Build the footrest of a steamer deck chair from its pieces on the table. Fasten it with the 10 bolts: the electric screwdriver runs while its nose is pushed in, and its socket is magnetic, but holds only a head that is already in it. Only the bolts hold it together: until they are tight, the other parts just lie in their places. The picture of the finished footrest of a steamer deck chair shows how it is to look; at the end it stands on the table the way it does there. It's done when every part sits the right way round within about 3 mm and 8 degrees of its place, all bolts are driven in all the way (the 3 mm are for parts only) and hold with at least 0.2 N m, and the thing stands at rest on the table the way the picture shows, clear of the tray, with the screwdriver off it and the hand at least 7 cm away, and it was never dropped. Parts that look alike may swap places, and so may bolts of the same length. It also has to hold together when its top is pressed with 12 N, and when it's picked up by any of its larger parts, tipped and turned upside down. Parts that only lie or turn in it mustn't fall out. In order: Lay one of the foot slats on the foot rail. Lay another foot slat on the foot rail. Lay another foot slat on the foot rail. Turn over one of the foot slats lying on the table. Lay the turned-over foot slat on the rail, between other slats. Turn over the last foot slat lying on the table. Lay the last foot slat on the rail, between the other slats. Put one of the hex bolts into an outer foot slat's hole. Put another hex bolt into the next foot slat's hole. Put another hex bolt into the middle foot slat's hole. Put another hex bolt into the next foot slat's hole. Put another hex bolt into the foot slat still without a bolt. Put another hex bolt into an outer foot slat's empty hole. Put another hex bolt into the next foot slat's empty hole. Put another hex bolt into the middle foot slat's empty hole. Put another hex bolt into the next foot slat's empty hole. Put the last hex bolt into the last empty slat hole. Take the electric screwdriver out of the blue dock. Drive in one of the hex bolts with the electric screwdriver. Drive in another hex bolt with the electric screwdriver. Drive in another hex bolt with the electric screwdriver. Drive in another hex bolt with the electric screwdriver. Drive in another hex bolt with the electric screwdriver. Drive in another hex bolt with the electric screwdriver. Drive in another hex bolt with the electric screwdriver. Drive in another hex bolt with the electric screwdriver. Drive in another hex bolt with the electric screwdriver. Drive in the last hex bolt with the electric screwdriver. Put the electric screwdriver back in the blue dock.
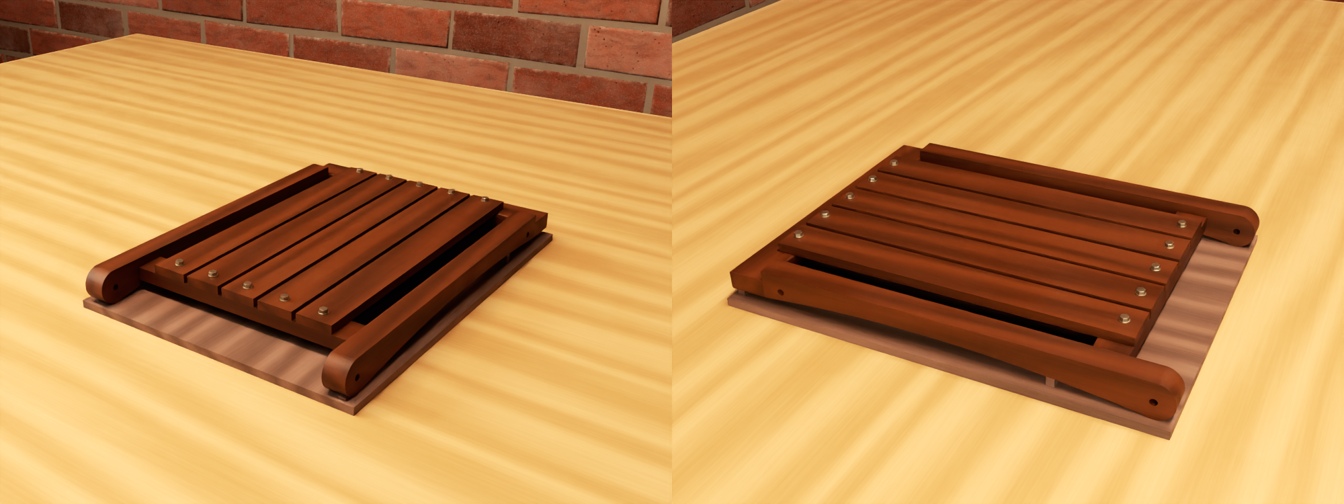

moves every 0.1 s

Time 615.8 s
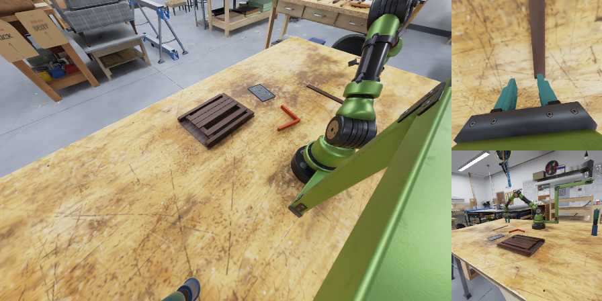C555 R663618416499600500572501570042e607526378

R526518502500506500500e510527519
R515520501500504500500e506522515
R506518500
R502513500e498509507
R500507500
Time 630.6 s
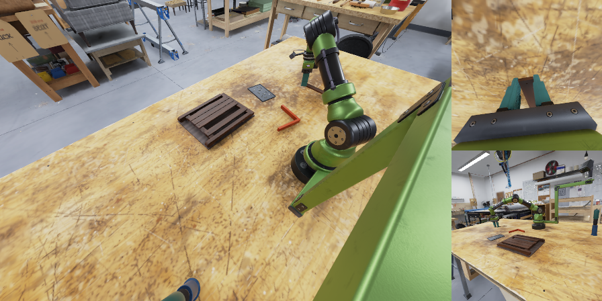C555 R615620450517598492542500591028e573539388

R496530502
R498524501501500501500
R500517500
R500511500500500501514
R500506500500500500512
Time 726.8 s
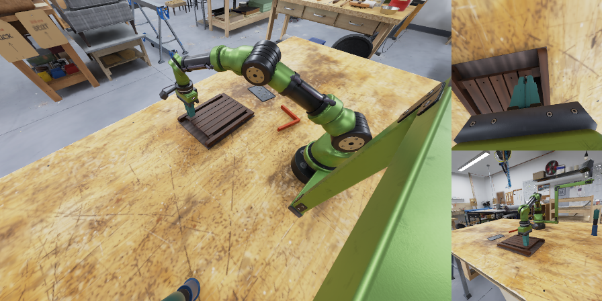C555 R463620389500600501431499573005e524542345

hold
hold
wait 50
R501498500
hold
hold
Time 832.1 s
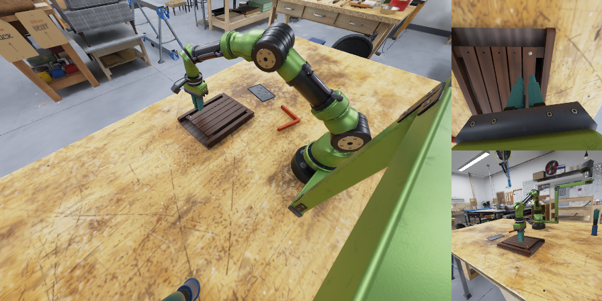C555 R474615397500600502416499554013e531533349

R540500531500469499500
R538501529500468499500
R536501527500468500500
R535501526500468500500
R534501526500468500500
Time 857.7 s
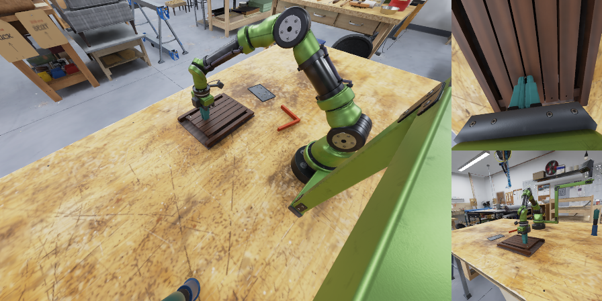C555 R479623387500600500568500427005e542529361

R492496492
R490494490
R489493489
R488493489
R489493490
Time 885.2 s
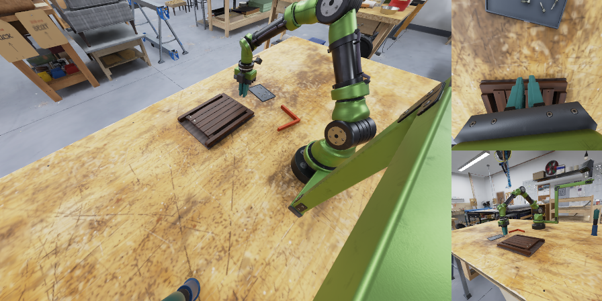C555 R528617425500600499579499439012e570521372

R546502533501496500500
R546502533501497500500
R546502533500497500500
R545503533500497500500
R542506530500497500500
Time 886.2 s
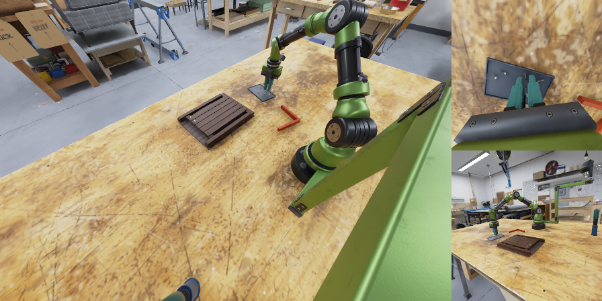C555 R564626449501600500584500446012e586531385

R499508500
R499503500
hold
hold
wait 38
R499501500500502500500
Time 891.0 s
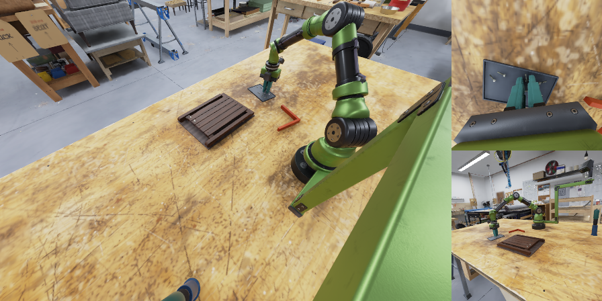C555 R563630449501600500582499443012e585533386

hold
R500501500
R500500500500500500495
hold
R500501500
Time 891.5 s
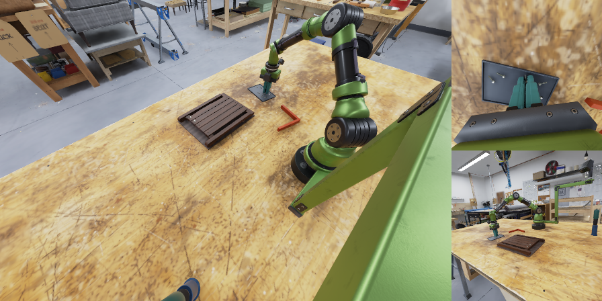C555 R563630449501600500582499443007e585533386

hold
hold
R501501500500500500497
hold
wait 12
R500499500
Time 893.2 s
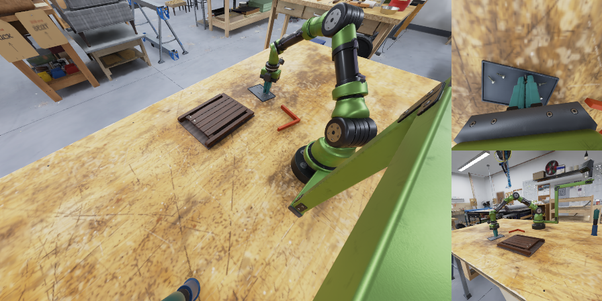C555 R563630449501600500582500443006e585533386

R499491500
R497480498
R489471492500501500500
R479470485
R467478477500502500500
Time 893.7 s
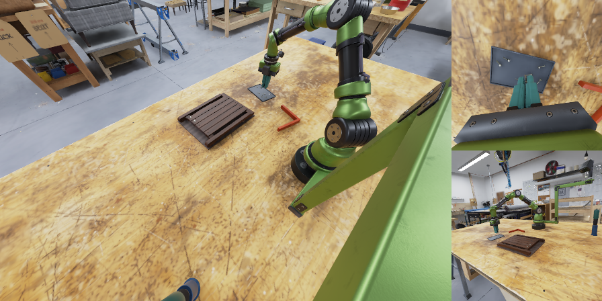C555 R557619445501600500581500442006e584527381

R459488471500503500500
R456494469500503500500
R456496468500503500500
R455497467500503500500
R455497466499503500500
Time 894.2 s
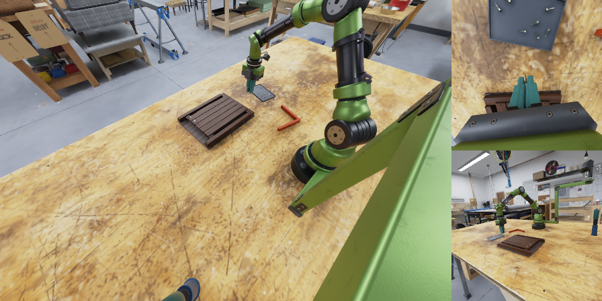C555 R533616428501600501578500437006e574521373

R455497465499504500500
R456498465500504500500
R455499467500503500500
R455499468500503501500
R455498467500504501500
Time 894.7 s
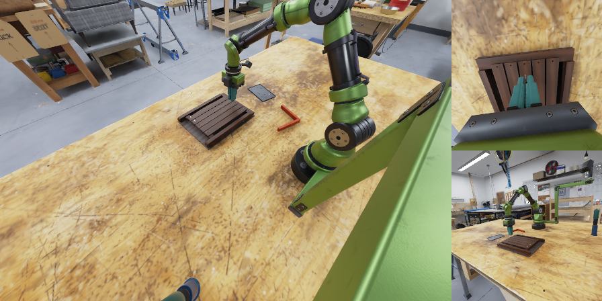C555 R509615410500600500573500432006e563520367

R455498467500504500500
R455498467
R456498469500502500500
R460501471500503500500
R465506474
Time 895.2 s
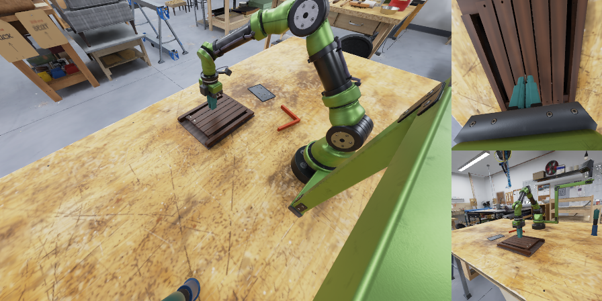C555 R486614394501600501569500428006e550523362

R473512479500501501500
R481515485
R490515492
R497514498
R500509500
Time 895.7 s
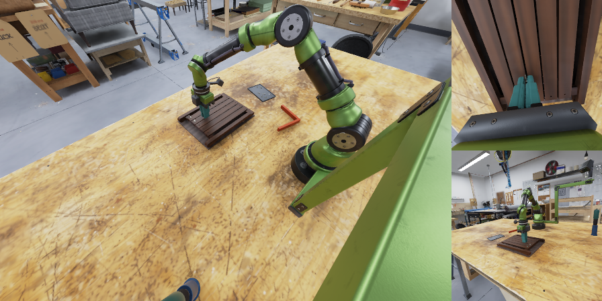C555 R479622388500600501569500428006e543528361

R501505500
hold
hold
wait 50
R500501500
R501501500500501500506
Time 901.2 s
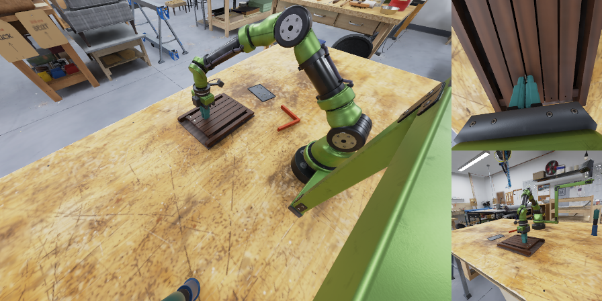C555 R479623388500600501569500428006e543529361

hold
R500500500
hold
hold
R501501500
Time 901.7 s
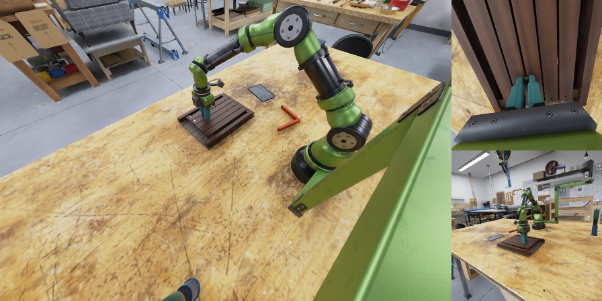C555 R479623388500600501568500427012e543529361

R501502501500500500488
R501502501
hold
hold
hold
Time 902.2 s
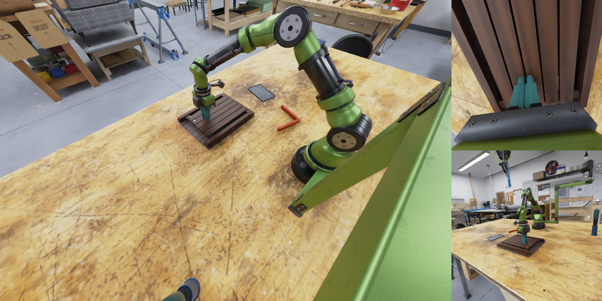C555 R480623388500600501568501427005e543529362

hold
hold
hold
hold
hold
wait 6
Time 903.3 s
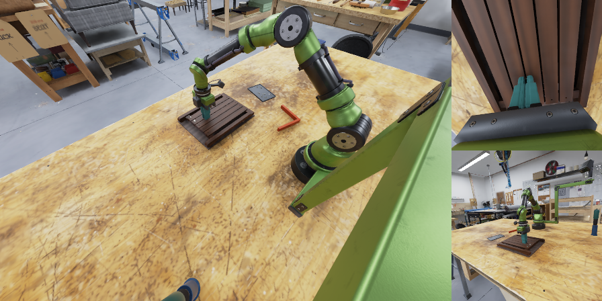C555 R480623388500600501568500427005e543529362

hold
hold
hold
hold
hold
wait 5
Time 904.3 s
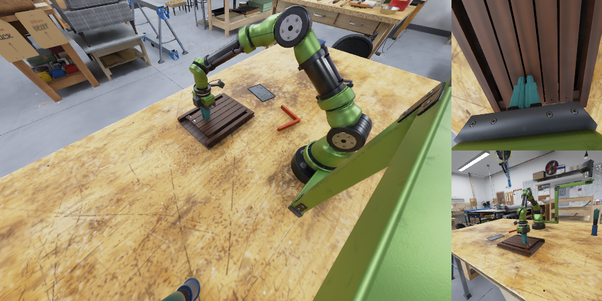C555 R480623388500600501568500427005e543529362

hold
hold
hold
hold
hold
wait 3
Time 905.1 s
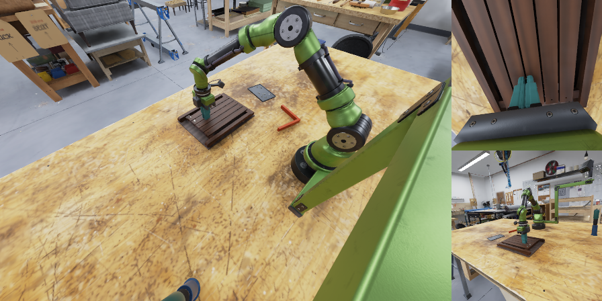C555 R480623388500600501568500427005e543529362

hold
hold
hold
hold
hold
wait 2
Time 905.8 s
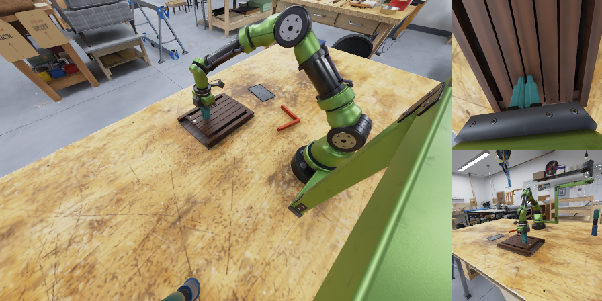C555 R480623388500600501568500427005e543529362

hold
hold
hold
hold
hold
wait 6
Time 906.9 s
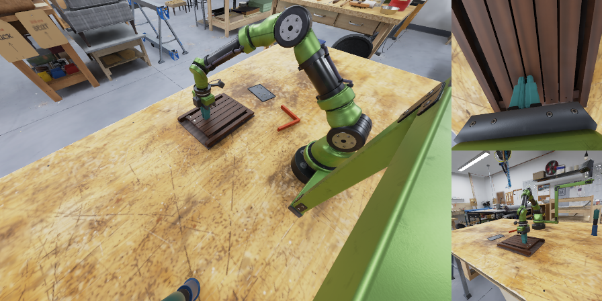C555 R480623388500600501568500427005e543529362

R498500498
R496499497
R493497494
R490495492
R489494490
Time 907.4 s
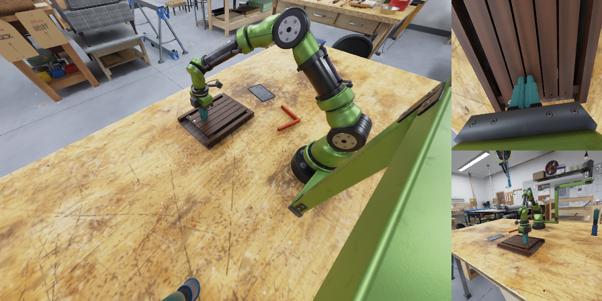C555 R477622386500600500568500427005e541529360

R489493489
R489492489
R489492489
R492494489
R494495489
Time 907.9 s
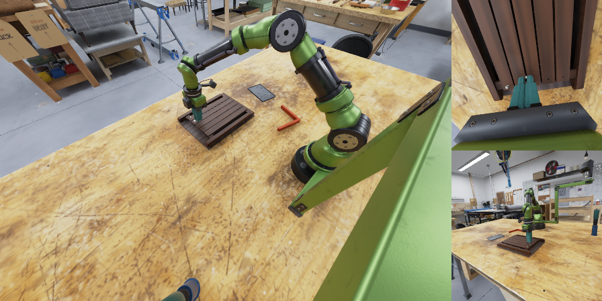C555 R472619381500600501568501427005e539529357

R497498488499500500500
R500500488
R502502491
R501503494
R501503497
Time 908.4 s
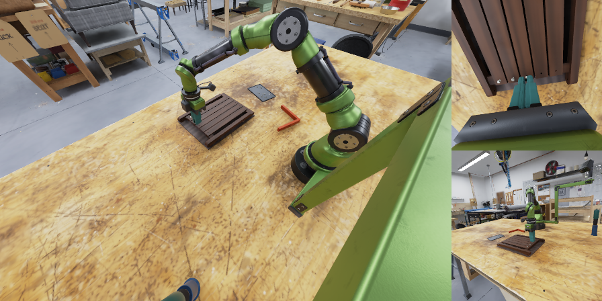C555 R471619375500600500568500427005e539528355

hold
hold
hold
R500500500
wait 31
R500501500
R500502500
R500503500
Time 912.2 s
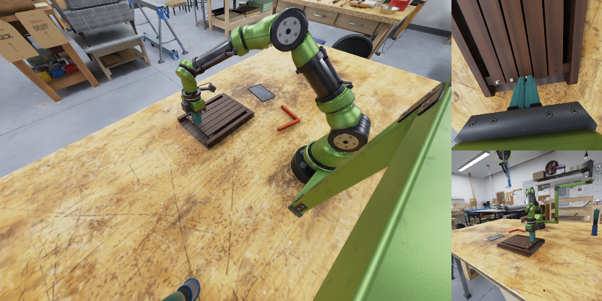C555 R471619375500600500568500427005e539528355

hold
R500502501
hold
hold
R501500500
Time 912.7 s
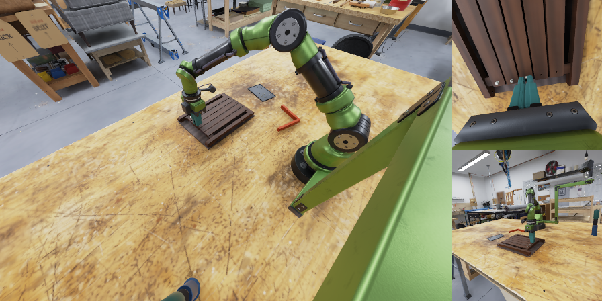C555 R471620375500600500568500427005e539529356

R500500500
hold
hold
R499500501
R500501501
R500503500
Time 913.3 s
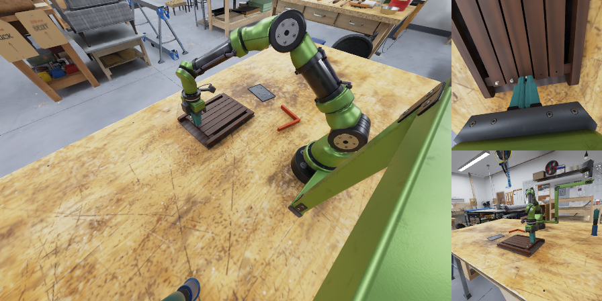C555 R471620375500600499569500427005e538529356

R500504500
R500504500
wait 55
R500500500500500500514
R500500500500500500507
hold
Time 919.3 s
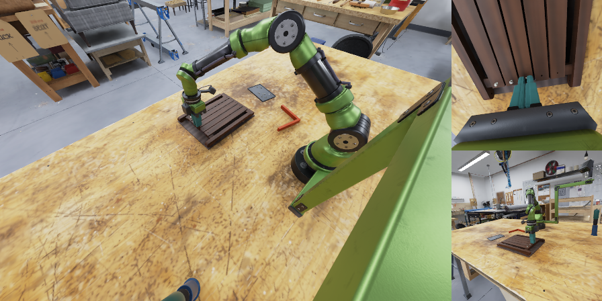C555 R471622375500600500568500427005e538529356

hold
hold
hold
hold
hold
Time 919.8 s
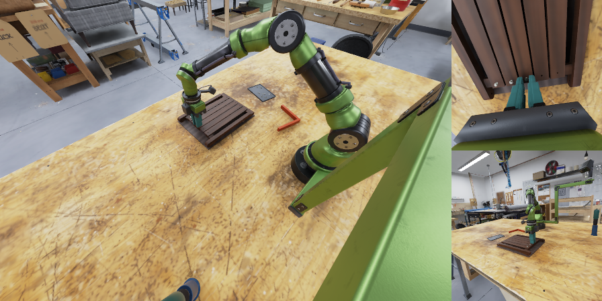C555 R471622375500600500568500427012e538529356

R502496501
R504488502500501500500
R510483508500505500500
R521485518499510501500
R532490528499515502500
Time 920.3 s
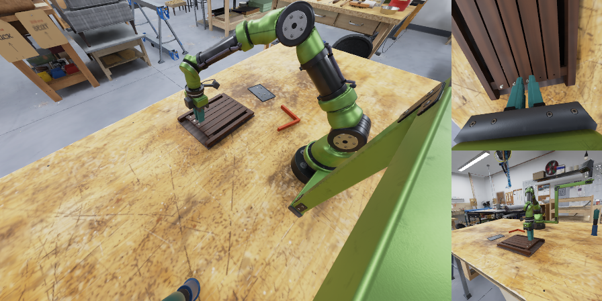C555 R476616379499600499563500422012e543525356

R539496535498520502500
R541500538498524502500
R540502538499526502500
R540503537499527503500
R541503536499529503500
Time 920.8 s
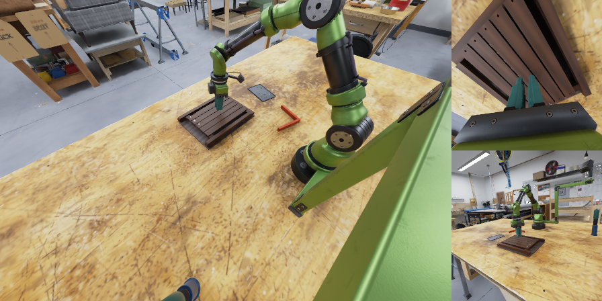C555 R497616398493600499524500403012e556519361

R541502537500530503500
R541501536500530503500
R541500536500530503500
R541501537501531503500
R542501539501530503500
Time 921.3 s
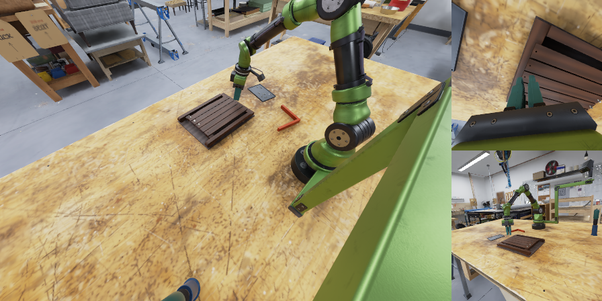C555 R519616417488599504469500405012e565516364

R542501540502529503500
R542502540502528503500
R541503539502526502500
R540504537502523502500
R536507534502520501500
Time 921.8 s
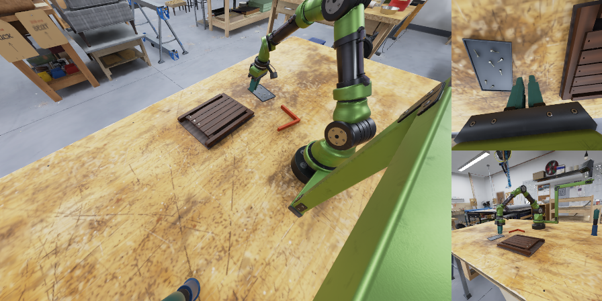C555 R542618438487598514427500432012e571518369

R531512529502516501500
R522517521501511501500
R513519512501507500500
R506518504
R501513500501501500500
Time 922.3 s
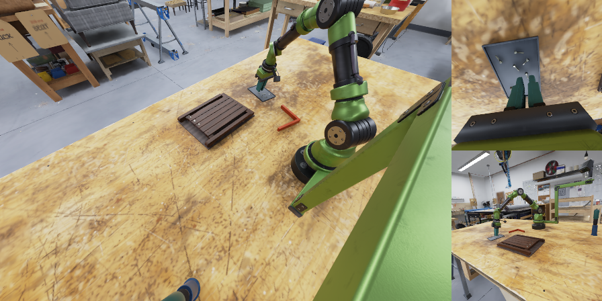C555 R552626447489598518415500447012e573524376

hold
R500501500500500500500
hold
R500500500
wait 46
R499501500500498500500
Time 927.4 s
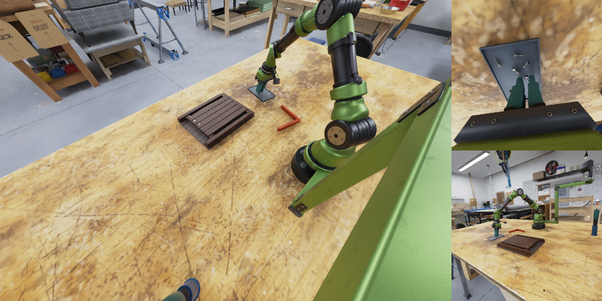C555 R552628447489598518415500447012e573524377

R498504500500496500500
R498505500500496500500
R500506499500497500500
hold
R501502500
